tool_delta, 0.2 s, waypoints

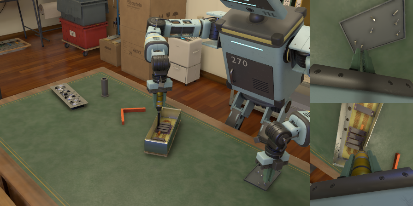R 36 773 1397, 1 100 -3, -96 0 -30, 32. L 454 877 1004, 0 100 0, 96 0 28, 7. Base. Camera 918, 1 48 88, 100 -2 0

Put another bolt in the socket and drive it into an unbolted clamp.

R500500499499501500468 L500500500500500500501 B500500500
